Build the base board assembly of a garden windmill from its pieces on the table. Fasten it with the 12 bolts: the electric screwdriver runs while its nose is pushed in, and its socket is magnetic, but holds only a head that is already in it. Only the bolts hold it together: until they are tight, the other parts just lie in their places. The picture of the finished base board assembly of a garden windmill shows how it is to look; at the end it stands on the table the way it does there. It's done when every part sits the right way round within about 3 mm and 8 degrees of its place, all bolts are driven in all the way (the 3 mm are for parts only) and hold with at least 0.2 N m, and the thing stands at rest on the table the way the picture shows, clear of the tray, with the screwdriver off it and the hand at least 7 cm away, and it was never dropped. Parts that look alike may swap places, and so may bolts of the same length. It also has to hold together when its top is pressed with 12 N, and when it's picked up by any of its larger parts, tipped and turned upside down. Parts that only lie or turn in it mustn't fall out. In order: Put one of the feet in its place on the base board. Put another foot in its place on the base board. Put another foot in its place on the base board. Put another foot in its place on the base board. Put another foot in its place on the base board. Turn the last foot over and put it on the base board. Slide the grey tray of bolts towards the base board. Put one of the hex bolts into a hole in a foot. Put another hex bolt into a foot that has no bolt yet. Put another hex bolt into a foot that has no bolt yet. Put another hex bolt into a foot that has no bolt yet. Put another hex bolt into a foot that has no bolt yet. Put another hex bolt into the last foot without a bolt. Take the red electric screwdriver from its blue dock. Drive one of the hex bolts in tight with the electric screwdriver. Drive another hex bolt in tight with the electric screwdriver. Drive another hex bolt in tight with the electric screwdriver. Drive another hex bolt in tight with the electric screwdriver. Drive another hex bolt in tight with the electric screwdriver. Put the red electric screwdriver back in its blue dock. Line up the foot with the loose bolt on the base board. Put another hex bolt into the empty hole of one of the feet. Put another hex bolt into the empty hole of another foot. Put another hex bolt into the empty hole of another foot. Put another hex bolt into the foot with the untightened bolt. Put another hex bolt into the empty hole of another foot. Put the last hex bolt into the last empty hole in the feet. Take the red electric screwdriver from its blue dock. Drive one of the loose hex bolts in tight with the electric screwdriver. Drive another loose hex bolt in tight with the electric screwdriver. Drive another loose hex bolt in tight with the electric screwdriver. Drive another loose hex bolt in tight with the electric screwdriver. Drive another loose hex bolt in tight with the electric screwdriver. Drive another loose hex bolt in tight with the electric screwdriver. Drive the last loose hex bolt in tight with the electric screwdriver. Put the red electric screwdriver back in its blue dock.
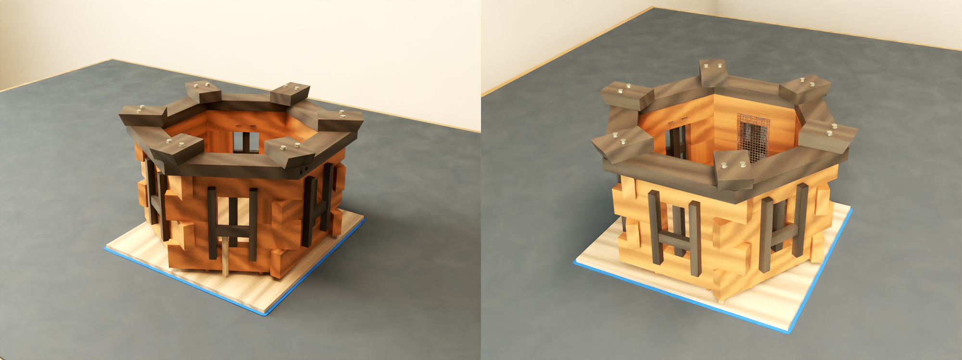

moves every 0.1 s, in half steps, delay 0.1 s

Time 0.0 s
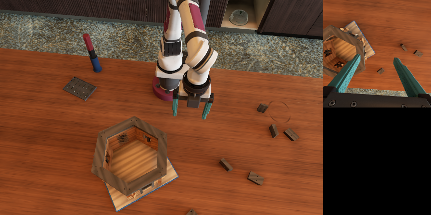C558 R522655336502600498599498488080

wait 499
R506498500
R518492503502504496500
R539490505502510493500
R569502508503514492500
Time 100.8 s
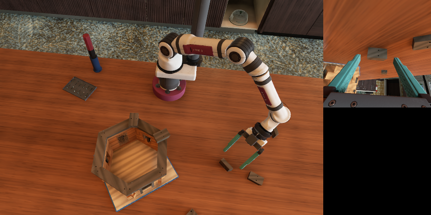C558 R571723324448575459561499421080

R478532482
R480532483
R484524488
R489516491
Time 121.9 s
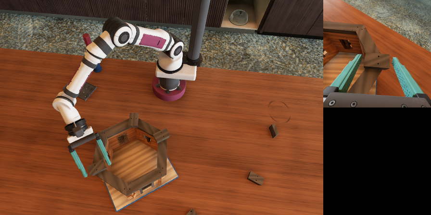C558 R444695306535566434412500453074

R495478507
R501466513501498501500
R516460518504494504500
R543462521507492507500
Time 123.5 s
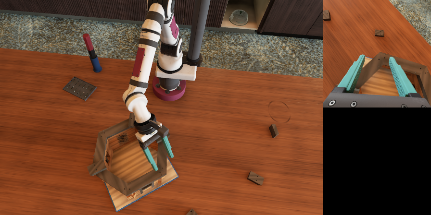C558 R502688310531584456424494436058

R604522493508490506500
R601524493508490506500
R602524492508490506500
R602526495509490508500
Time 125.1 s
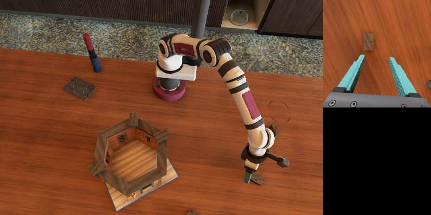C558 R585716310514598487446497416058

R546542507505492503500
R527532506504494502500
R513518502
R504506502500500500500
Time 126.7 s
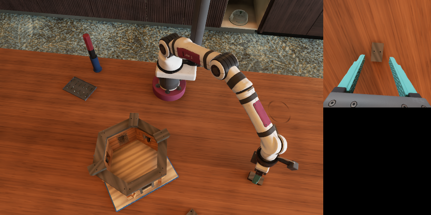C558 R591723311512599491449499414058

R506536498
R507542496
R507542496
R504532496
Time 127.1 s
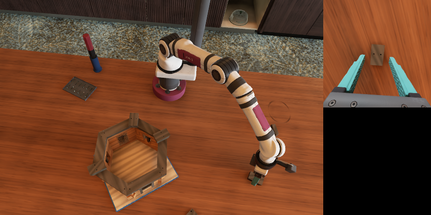C558 R592729310512599491449499414058

R503520497
R503512497
R501508499
hold
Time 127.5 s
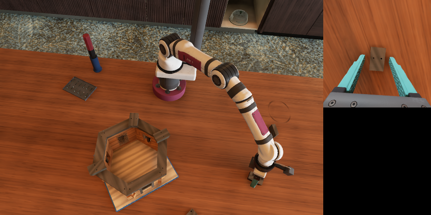C558 R593735310512599491449499414058

hold
hold
R500500500500500500460
R500500500500500500460
R500500500500500500460
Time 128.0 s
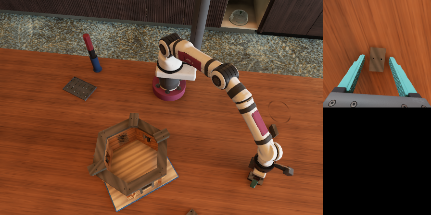C558 R593735310512599491449499414051

R500500500500500500460
R500500500500500500463
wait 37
R500498500
R499488499
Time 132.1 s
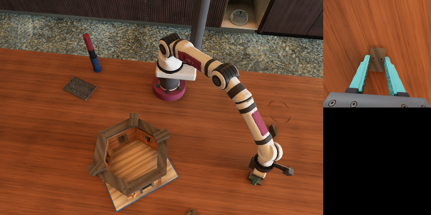C558 R593735310513599491449499414033

R497472500
R476456500
R449446500
R428442500
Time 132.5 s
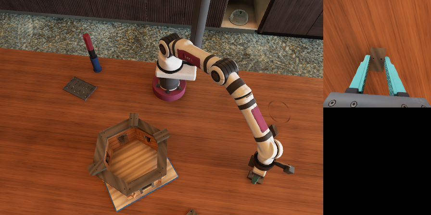C558 R590728309513599490449498414033

R416442499
R409444500
R406448500
R405448499
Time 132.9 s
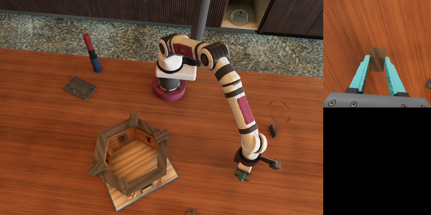C558 R570715309514599490449499414033

R405450499
R405450499
R404450497501502501500
R405452496
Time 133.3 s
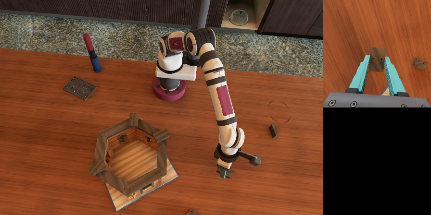C558 R550704309514599490448499414033

R404454497
R403454496
R403456496
R403458496
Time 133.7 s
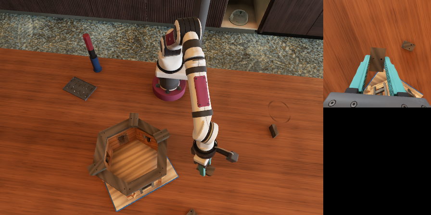C558 R533696308514599490448499415033

R400460495
R400466495
R397470495
R403478496500502503500
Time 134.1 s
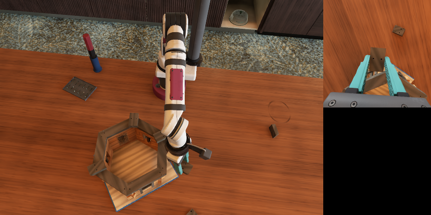C558 R513688307514599491448499415033

R412488495
R438506496
R466522498501500501500
R486522499
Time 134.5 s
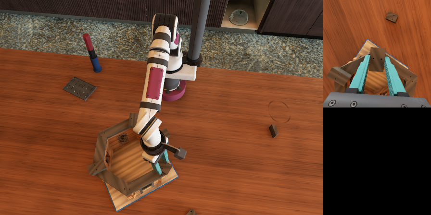C558 R497688307513599491447499415033

hold
R500502500
hold
hold
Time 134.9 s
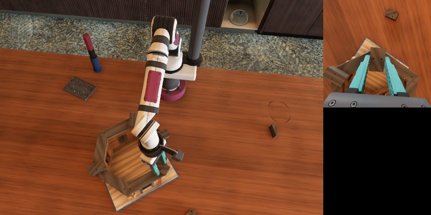C558 R496689307512599491447499415033

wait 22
R500506500
R499512501
R499516501
R499516501
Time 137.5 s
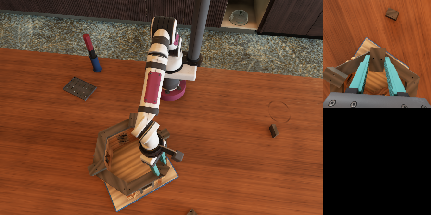C558 R496691307513599491447499415033

R500514500499500501500
R500512500
R500510500
R500506500500500500519
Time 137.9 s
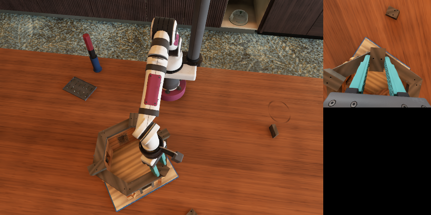C558 R496694307512599490447498415033

R500504500
hold
hold
hold
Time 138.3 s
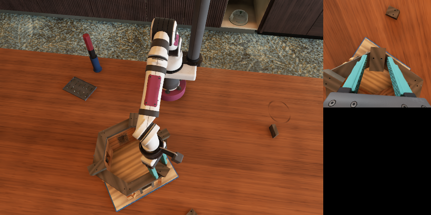C558 R496694307512599490447498415052

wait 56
R500498500
R500488500
R500472500
R512462508499496496500
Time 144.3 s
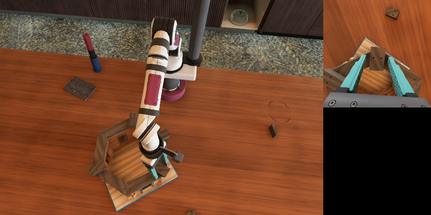C558 R496692307512599490447498415052

R529458514498492491500
R557470525498490489500
R583486536498488486528
R595500544498488486500
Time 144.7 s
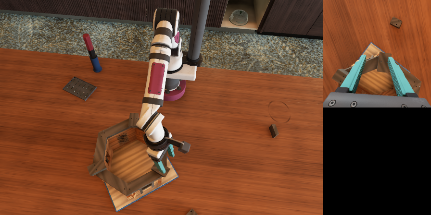C558 R505686310518598489452499412052

R598510544498488486500
R596518545497488484500
R596524545497488484500
R595528544497488484500
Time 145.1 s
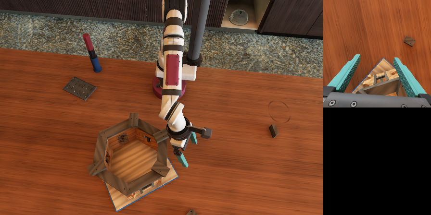C558 R525689319529595488460501408080

R594530542498486483500
R592532544498486483500
R591534542498486483500
R592534544498486483500
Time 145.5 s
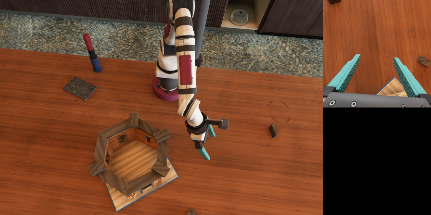C558 R544695328539591490469503405080

R592534544498486483500
R592536544497488484500
R591538542497488481500
R591540542497486481500
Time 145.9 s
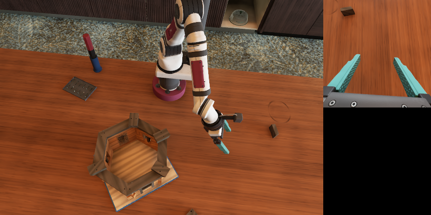C558 R566704338551585492479504402080

R590540541498486483500
R588540542497486484500
R588540542497488484500
R588540542498488483500
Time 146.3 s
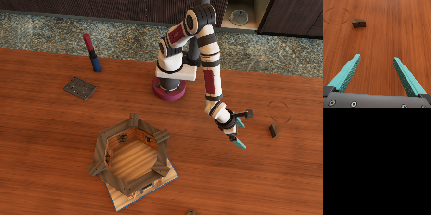C558 R582711345560580495488503401080

R588540542498488483500
R588538542497488484500
R588538542497488484500
R583534539497488484500
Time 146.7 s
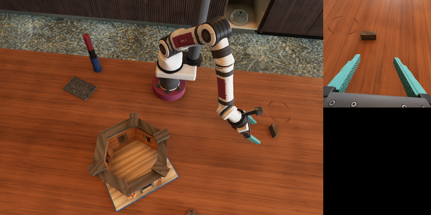C558 R604721354569573500498502400080

R576532534495488486500
R561526526497490487500
R546520518499494490500
R526512509499496493500
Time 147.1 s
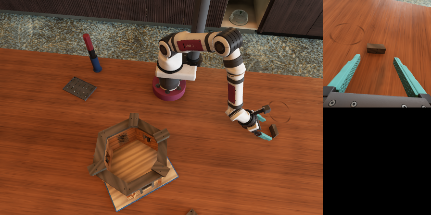C558 R617726360574567504505500400080

hold
hold
hold
R500500500
hold
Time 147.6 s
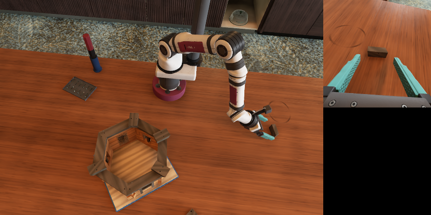C558 R618727360575565504506499400080

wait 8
R508506501
R520516501
R530524500
R533528501
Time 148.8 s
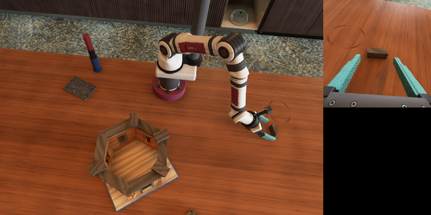C558 R621729360575566504506500400080

R528526502
R521518503
R515512502
R508508501
